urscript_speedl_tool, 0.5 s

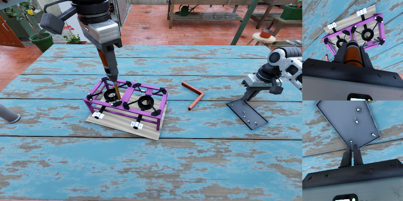R 445 428 375, 1 100 0, -100 1 0, 7. L -117 207 299, 0 100 0, -64 0 77, 34. Base. Head 0 50. Camera 466, 0 77 64, 100 0 0

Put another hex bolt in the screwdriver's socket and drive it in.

speedl(in_tool([0.000, 0.000, 0.000, 0.00, 0.00, 0.00]), a=5) # right
rq_move(235) # right
speedl(in_tool([-0.004, -0.003, 0.014, 0.00, 0.00, 0.00]), a=5) # left
rq_move(199) # left
set_base([0.000, 0.000, 0.000])
set_head([0.00, 0.00])
